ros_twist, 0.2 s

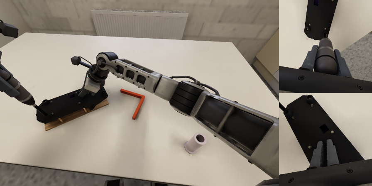R 479 206 81, 0 68 -74, 100 1 1, 8. L 385 326 233, 0 0 -100, -91 -42 0, 35. Base. Head -6 50. Camera 116 -8 485, 64 -7 -77, -10 -99 0

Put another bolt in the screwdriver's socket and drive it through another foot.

right_twist: {linear: {x: 0.000, y: 0.000, z: -0.027}, angular: {x: 0.00, y: 0.00, z: 0.00}}
right_gripper: {position: 0.009}
left_twist: {linear: {x: -0.001, y: 0.000, z: -0.009}, angular: {x: 0.00, y: 0.00, z: 0.00}}
left_gripper: {position: 0.025}
cmd_vel: {linear: {x: 0.000, y: 0.000}, angular: {z: 0.00}}
head: {pan: 0.00, tilt: 0.00}
